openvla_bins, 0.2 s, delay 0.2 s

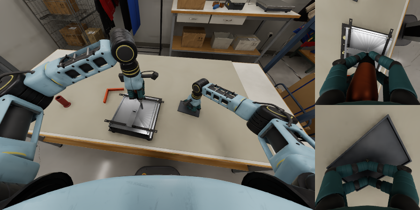R 237 21 752, 1 56 83, -53 -70 48, 0, tips 19 -4 108, 19 5 108, -19 5 108, -19 -5 108. L -85 -45 475, 3 51 86, 0 86 -51, 4, tips 21 10 128, 19 -10 129, -19 -2 129, -19 8 130. Base. Head 0 55. Camera 630, 0 -57 -82

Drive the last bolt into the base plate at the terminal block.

128 125 122 128 128 128 0 128 128 128 128 128 129 128 129 129 128 128 129 128 128 128 128 128 128 0 128 128 128 128 128 128 128 128 128 128 128 128 128 128 128 128 128
